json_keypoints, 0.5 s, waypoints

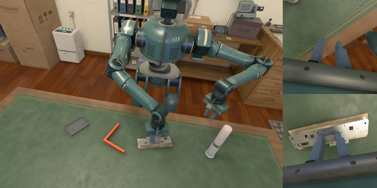R 510 33 37, 1 0 -100, 30 -96 0, 25. L 369 300 132, 0 0 -100, -77 -64 0, 25. Base. Camera 996 1 796, -73 -9 -68, -17 98 6
{"right": {"points": [508.3, 32.1, 157.0, 503.4, 54.1, 37.0, 516.7, 11.3, 37.0]}, "left": {"points": [369.9, 300.0, 251.7, 352.0, 285.4, 131.8, 386.7, 314.7, 131.6]}, "base": [0.0, 0.0, 0.000]}

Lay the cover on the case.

{"right": {"points": [508.3, 32.1, 155.0, 501.1, 61.3, 35.1, 518.9, 4.2, 35.0]}, "left": {"points": [370.2, 300.1, 251.4, 337.2, 272.9, 131.6, 401.9, 327.3, 131.3]}, "base": [0.0, 0.1, 0.000]}
